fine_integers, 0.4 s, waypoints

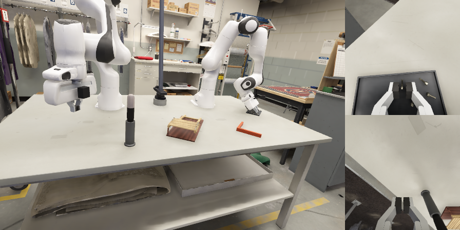R 577 -506 171, 0 1 -100, -80 60 1, 3. L 260 703 20, 59 40 -70, 56 -83 0, 11. Camera 1292 -425 406, -87 36 -33, 35 93 10
57657,-50634,17116,13976,-28130,-120,271,25985,70333,2026,-25905,-7839,-10835,1058

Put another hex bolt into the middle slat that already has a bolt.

57667,-50611,17121,13995,-28094,-67,636,25868,70412,1741,-25916,-7811,-10843,1058
